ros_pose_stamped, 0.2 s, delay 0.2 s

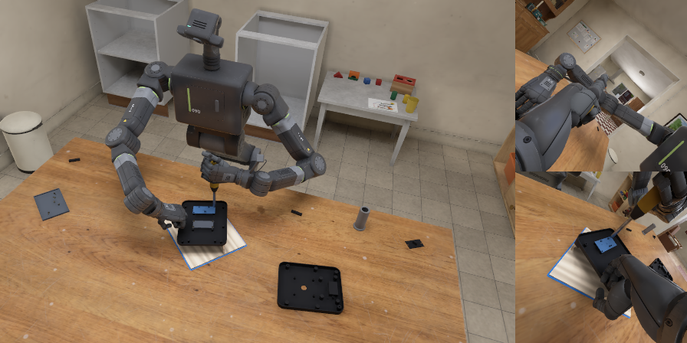R 485 37 59, 0 1 -100, -72 70 1, 4, tips 17 33 106, 18 61 108, 7 43 74, -10 40 66, -21 39 59. L 316 89 273, -50 -86 11, -86 48 -19, 0, tips 66 -95 80, 21 -39 74, 5 -36 72, -12 -38 74, -29 -45 74. Base. Camera 1317 509 1126, -75 -17 -65, -28 96 7
right_pose: {position: {x: 0.4848, y: 0.0368, z: 0.0591}, orientation: {x: -0.388, y: 0.921, z: 0.003, w: 0.000}}
right_gripper: {position: 0.0037}
right_thumb: {thumb_x: 0.0175, thumb_y: 0.0332, thumb_z: 0.1062}
right_index: {index_x: 0.0180, index_y: 0.0605, index_z: 0.1081}
right_middle: {middle_x: 0.0067, middle_y: 0.0433, middle_z: 0.0738}
right_ring: {ring_x: -0.0097, ring_y: 0.0404, ring_z: 0.0657}
right_little: {little_x: -0.0211, little_y: 0.0391, little_z: 0.0591}
left_pose: {position: {x: 0.3158, y: 0.0889, z: 0.2733}, orientation: {x: 0.273, y: -0.609, z: 0.432, w: 0.607}}
left_gripper: {position: 0.0000}
left_thumb: {thumb_x: 0.0657, thumb_y: -0.0950, thumb_z: 0.0796}
left_index: {index_x: 0.0213, index_y: -0.0385, index_z: 0.0738}
left_middle: {middle_x: 0.0047, middle_y: -0.0357, middle_z: 0.0725}
left_ring: {ring_x: -0.0116, ring_y: -0.0378, ring_z: 0.0740}
left_little: {little_x: -0.0287, little_y: -0.0448, little_z: 0.0743}
base: {forward: 0.0000, left: 0.0000, turn_left: 0.000}

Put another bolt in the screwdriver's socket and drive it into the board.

right_pose: {position: {x: 0.4843, y: 0.0378, z: 0.0552}, orientation: {x: -0.387, y: 0.922, z: 0.001, w: 0.001}}
right_gripper: {position: 0.0071}
right_thumb: {thumb_x: 0.0175, thumb_y: 0.0333, thumb_z: 0.1062}
right_index: {index_x: 0.0160, index_y: 0.0673, index_z: 0.1108}
right_middle: {middle_x: 0.0067, middle_y: 0.0433, middle_z: 0.0739}
right_ring: {ring_x: -0.0097, ring_y: 0.0404, ring_z: 0.0658}
right_little: {little_x: -0.0209, little_y: 0.0391, little_z: 0.0592}
left_pose: {position: {x: 0.3159, y: 0.0895, z: 0.2673}, orientation: {x: 0.273, y: -0.611, z: 0.431, w: 0.605}}
left_thumb: {thumb_x: 0.0648, thumb_y: -0.0957, thumb_z: 0.0800}
left_index: {index_x: 0.0214, index_y: -0.0390, index_z: 0.0694}
left_middle: {middle_x: 0.0047, middle_y: -0.0370, middle_z: 0.0668}
left_ring: {ring_x: -0.0112, ring_y: -0.0391, ring_z: 0.0700}
left_little: {little_x: -0.0288, little_y: -0.0446, little_z: 0.0723}
base: {forward: 0.0001, left: 0.0002, turn_left: 0.000}
